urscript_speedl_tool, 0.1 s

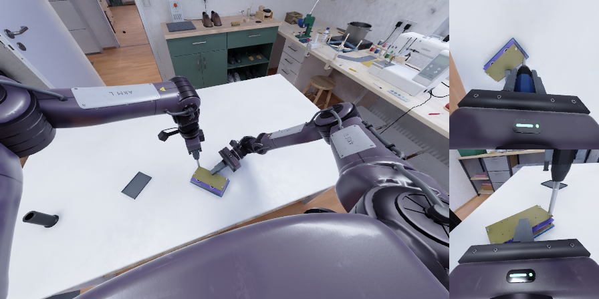R -52 612 322, -79 29 -53, -56 -1 83, 0. L -120 507 354, -1 100 0, -33 0 95, 28. Base. Camera 659, 0 81 59, 100 0 0

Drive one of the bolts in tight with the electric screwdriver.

speedl(in_tool([0.000, 0.000, 0.000, 0.00, 0.00, 0.00]), a=5) # right
rq_move(245) # right
speedl(in_tool([-0.003, 0.000, 0.022, 0.00, 0.00, 0.00]), a=5) # left
rq_move(255) # left
set_base([0.000, 0.000, 0.00])
